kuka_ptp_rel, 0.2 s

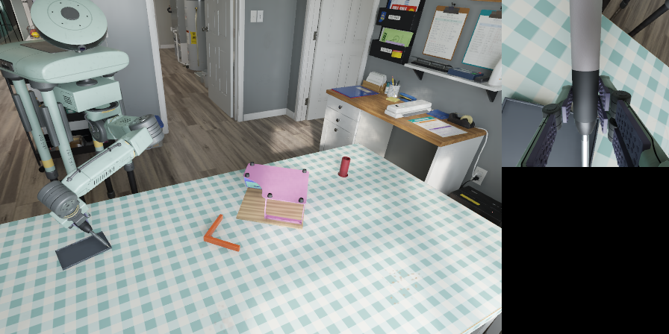R joints 3 107 101 85 -137 -102 -89, 510 -333 68, -49 31 -82, 4 94 33, 30. Torso joints 560. Base. Camera 1406 -672 777, -46 72 -52, 83 56 3

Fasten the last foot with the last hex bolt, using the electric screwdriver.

PTP_REL {A1 -7.52, A2 -1.01, A3 -5.85, A4 8.09, A5 1.54, A6 10.09, A7 -4.76}
GRIP(0.0)
SET_torso({t1 -1.1})
